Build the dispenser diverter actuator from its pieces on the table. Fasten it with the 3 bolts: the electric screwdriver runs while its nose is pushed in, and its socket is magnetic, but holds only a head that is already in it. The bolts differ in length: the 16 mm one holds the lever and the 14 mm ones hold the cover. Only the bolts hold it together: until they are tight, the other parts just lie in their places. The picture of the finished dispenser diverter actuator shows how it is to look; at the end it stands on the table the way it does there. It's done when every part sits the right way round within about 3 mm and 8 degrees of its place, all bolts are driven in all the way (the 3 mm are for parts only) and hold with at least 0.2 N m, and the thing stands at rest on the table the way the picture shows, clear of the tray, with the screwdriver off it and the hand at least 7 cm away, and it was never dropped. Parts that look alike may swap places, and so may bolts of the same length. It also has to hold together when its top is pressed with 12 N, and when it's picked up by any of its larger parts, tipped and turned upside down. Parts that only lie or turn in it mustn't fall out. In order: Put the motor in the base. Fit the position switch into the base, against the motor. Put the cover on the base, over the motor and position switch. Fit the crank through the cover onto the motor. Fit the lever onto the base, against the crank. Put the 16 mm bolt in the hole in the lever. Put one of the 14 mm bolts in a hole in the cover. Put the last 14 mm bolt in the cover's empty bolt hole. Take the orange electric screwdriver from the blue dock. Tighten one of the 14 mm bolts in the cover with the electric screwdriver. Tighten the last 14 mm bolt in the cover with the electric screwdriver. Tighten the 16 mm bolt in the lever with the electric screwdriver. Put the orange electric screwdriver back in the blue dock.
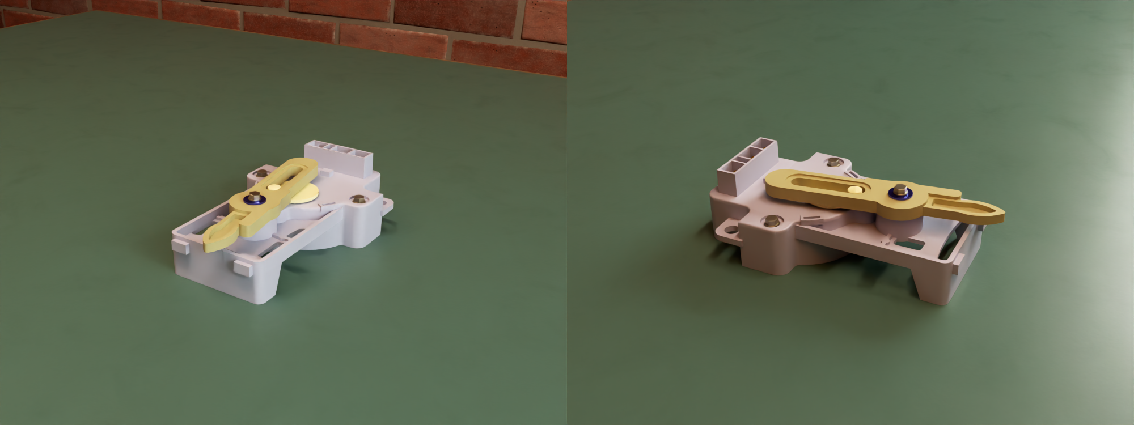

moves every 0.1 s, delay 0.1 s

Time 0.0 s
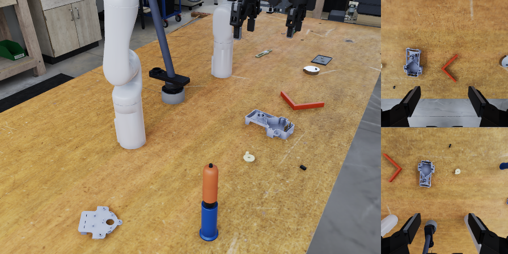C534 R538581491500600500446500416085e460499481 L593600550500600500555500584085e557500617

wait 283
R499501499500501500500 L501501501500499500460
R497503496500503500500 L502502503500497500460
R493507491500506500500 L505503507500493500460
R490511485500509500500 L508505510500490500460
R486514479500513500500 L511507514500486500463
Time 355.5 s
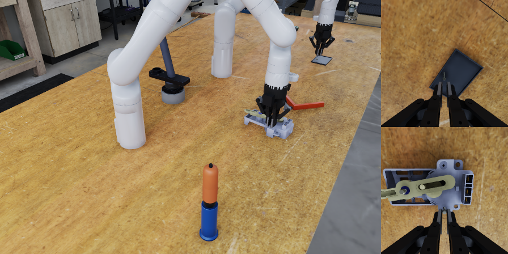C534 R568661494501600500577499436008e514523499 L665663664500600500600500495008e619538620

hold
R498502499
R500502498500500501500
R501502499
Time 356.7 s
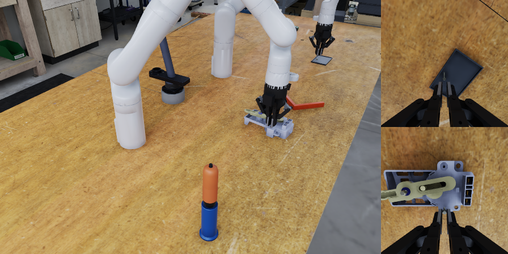C534 R568661494501600500577500436008e514523500 L665663664500600500600500495008e619538620

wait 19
R498502499
R497500498
hold
R499499499
R499500500
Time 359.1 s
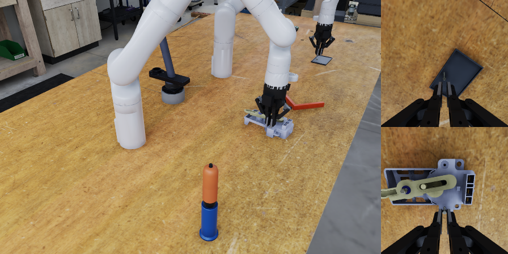C534 R568661494501600500577500436008e514523500 L665663664500600500600500495008e619538620

hold
R501501500
R501501499
R502501499
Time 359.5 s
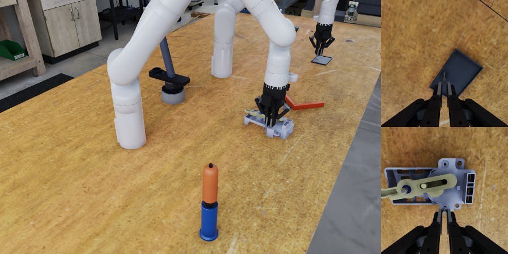C534 R567661494501600500577500436008e513523500 L665663664500600500600500495008e619538620

R502501501
R500501502
R498501502
R499501499
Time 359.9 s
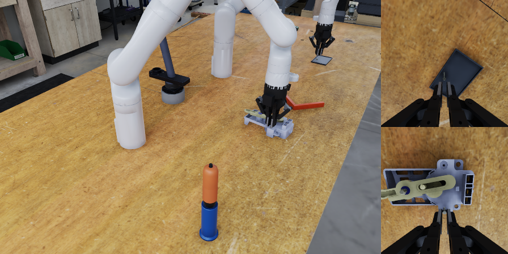C534 R568661494500600500577500436008e514524500 L665663664500600500600500495008e619538620

R500500497
R502500498500500500500
R502500501
R501500502
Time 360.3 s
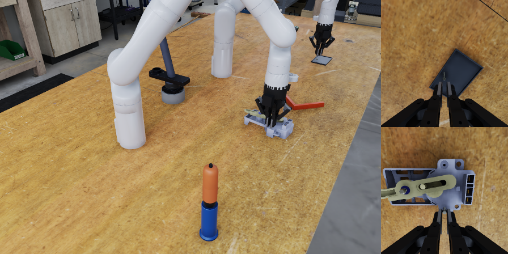C534 R568661494501600500577500436008e514523499 L665663664500600500600500495008e619538620

R499500502
R498500500
R498500499
R499501499
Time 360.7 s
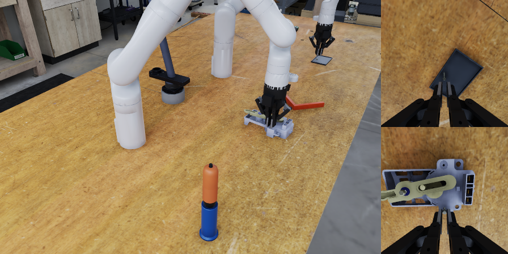C534 R568661494501600500577499436008e514523500 L665663664500600500600500495008e619538620

R500501500
hold
R501501500
R501501500
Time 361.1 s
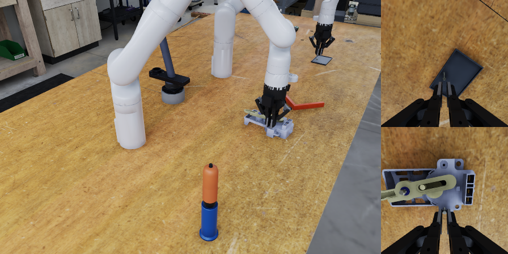C534 R568661494501600500577499436008e514524500 L665663664500600500600500495008e619538620

hold
R500500500
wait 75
L500500500500500500503
R500500500500499500500 L500501501500500500503
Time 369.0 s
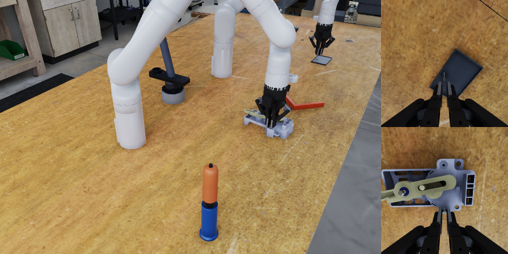C534 R568662494501600500577499436008e514524500 L665663664500600500600500495008e619538620

R500501499 L500503501500499500503
R500502499500499500500 L500505502500499500503
R500503499 L500507502500499500497
R500502500e501500498 L500508503
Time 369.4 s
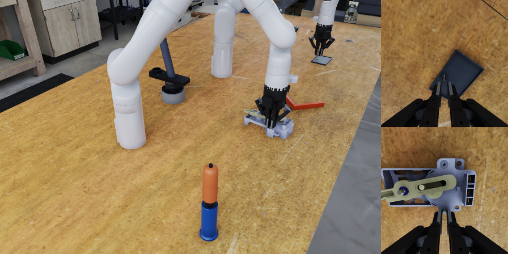C534 R568662494501600500578499437008e514524499 L665665665500600500600500496011e619539620

R500501500499500500515 L500509502
R500500500499500500505 L500508502
L500506501
R500499499 L500504500
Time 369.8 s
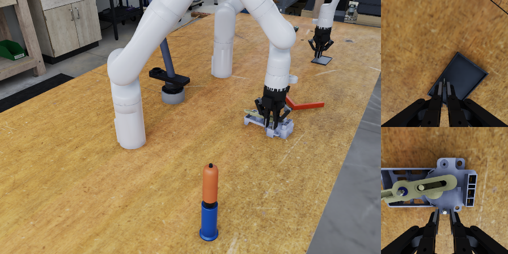C534 R568663494501600499578499437024e515524499 L665668666500600500600500496006e621541621

R500498500 L500502499
R500494500 L500502499
R499490500
R500484500 L501501499
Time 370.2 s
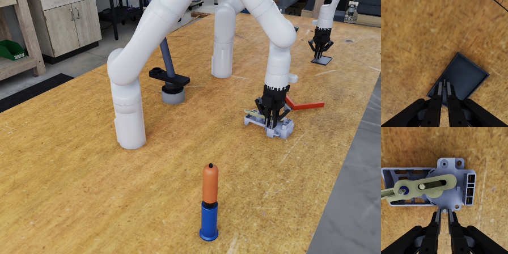C534 R568661494501600499578499437013e514524499 L665669666500600500600500496006e621541621

R500480500 L501501498
R501477500 L502501497
R499479500 L503501495
R500484501 L504501494
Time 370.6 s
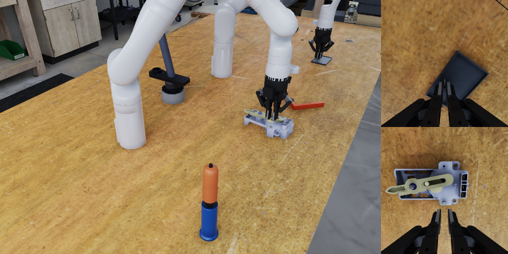C534 R568653493501600499578499437013e510520499 L666669665500600500600500496006e621541621

R500489501 L504501493
R500495500 L504501494
L503501494
L502501496
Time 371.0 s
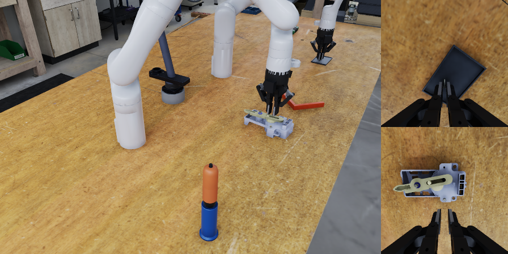C534 R568648494501600499578499437013e507518499 L667669662500600500600500496006e621542619

L501501497
L501501498
hold
L500500499
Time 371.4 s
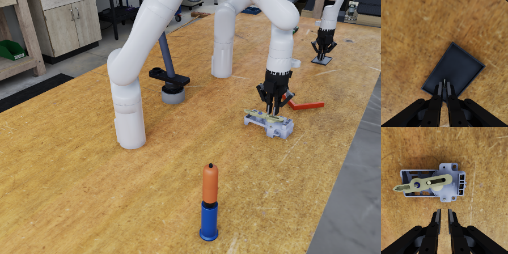C534 R568648494501600499578499437013e507518499 L668669661500600500600500496006e622542618

L499498500
L499494500
L501490500500500500503
L501488499
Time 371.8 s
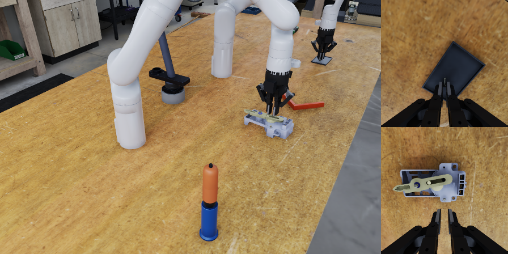C534 R568649494501600499578499437013e507518499 L668667661500600500600500496006e621541618

L500489498
L499491498
L500493498
hold
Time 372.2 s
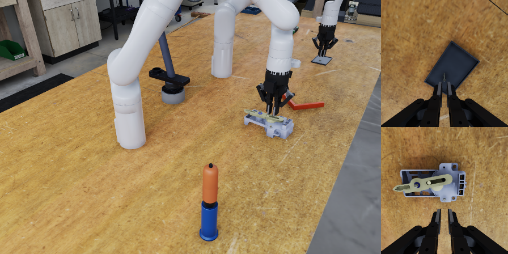C534 R568649494501600499578499437013e507518499 L668663660500600500600500496008e619539617

hold
hold
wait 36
L500501501
L500502502
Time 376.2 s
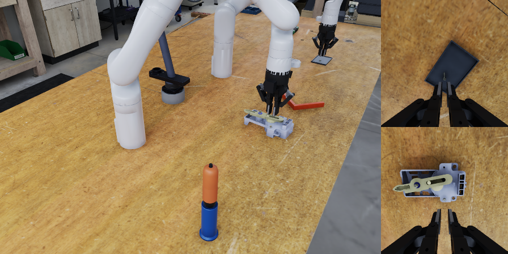C534 R568649494501600499578499437013e507518499 L668663660500600500600500496008e619539617

L500505505500499500500
L500507507
L500509509500499500500
L501509507
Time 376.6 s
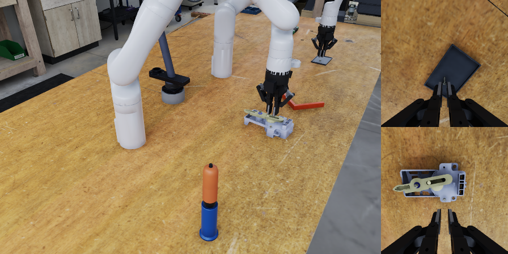C534 R568649494501600499578499437013e507518499 L668665662500600500600500497008e620540618

L501509505500499500500
L501509503
L500507502
L500506500
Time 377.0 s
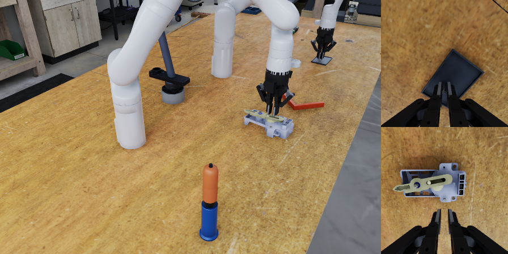C534 R568649494501600499578499437013e507518499 L668669664500600500600500498008e622543620

L500504500
L499503500
hold
L500501500
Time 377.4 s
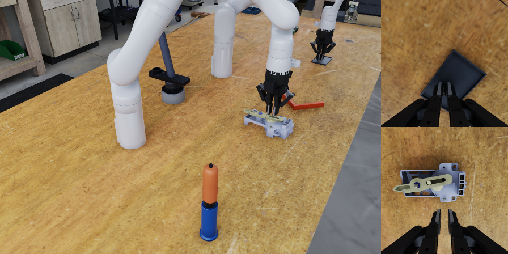C534 R568649494501600499578499437013e507518499 L668670664500600500600500498008e623543621

L500501500500500500492
hold
hold
hold
hold
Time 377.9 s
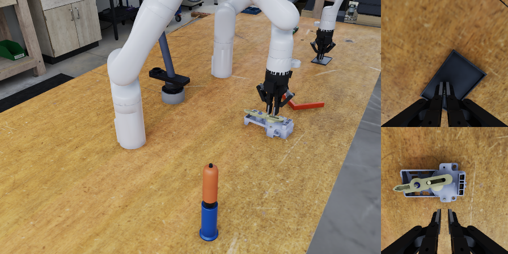C534 R568649494501600499578499437013e507518499 L668670664500600500600500498003e623543621

hold
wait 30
R500499500501500500503 L500500500
R501497503502499499500 L500499499
R503493507503499498500 L500496499
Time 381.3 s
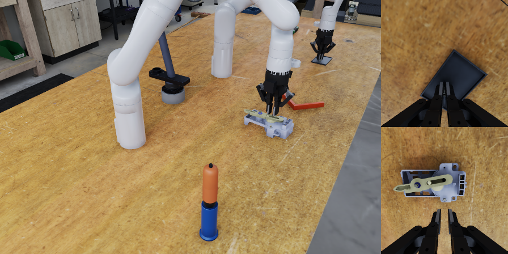C534 R568648494501600500578499438013e507518499 L668670664500600500600500498003e623543621

R506486514505499497500 L500490499e497496494
R510480518507499495500 L501483501
R511473523510498494500 L500477500
R510470527512497493500 L499471499
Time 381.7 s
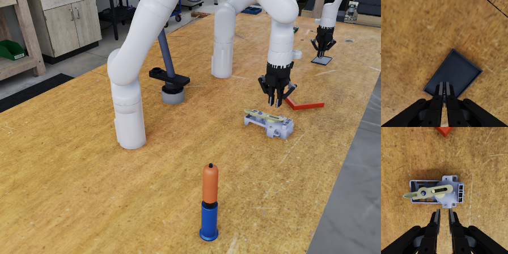C534 R571642500507599508579500439016e504515497 L668666664500600500600500498003e622542619

R510468529512497492500 L497471494499501501500
R511468530512497492500 L493474489498502502500
R512468531512498492500 L487480479496503503500
R512469531512498492500 L482484471495504503500
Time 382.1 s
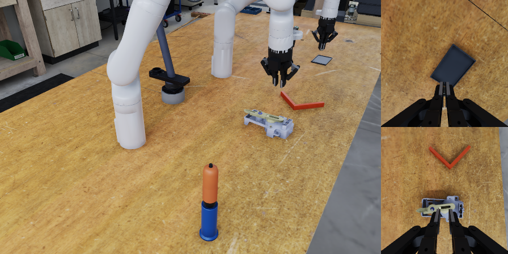C534 R576628512517595525582500443016e496511491 L666654661499600498600501496003e616535618

R511475529511498492500 L480489463494504504500
R511482524510498493500 L479492459493505504500
R510494519507498496500 L477493458492505504500
R510504516504499497500 L475493458492505504500
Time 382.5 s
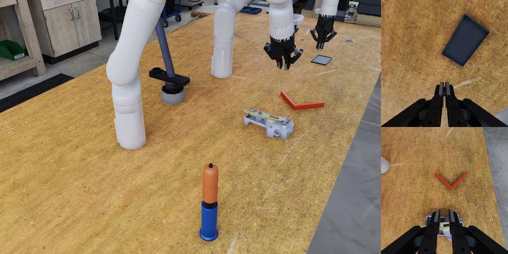C534 R581619524526588539584500445016e492508488 L657649645493599489599506489003e610529614

R507513512 L476493457492506504500
R505514509 L476493457492506504500
R504512506501500500500 L476492458492505504500
R503508503 L476492458492505504500
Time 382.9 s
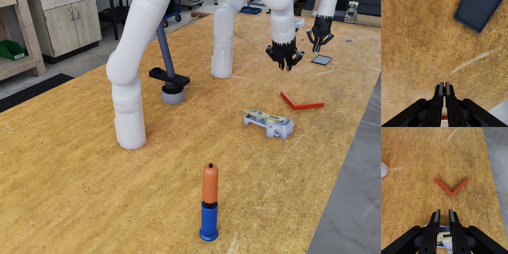C534 R584623528527587541584499445016e496510488 L646646627486597479598509481003e603523611

R502504501 L476492458492505503500
L476492458492505503500
L476490459492505503500e487492493
L475490460491505503500
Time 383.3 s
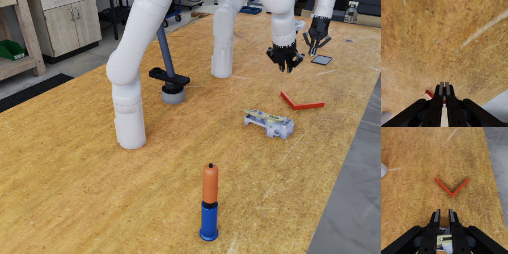C534 R584625529527587541584500446016e498511488 L635643610480593470595511472003e597519609

L474490460491505503500
L474492458491505503500
L474492456491505502500
L475493456491504502500
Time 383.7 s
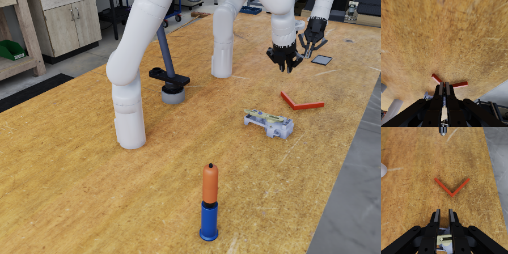C534 R584625529527587541584500445016e498511488 L624639593474588460592511464003e591515607

L475492457491504502500
L475492458491504502500
L476491459491504502500
L476491459491504502500
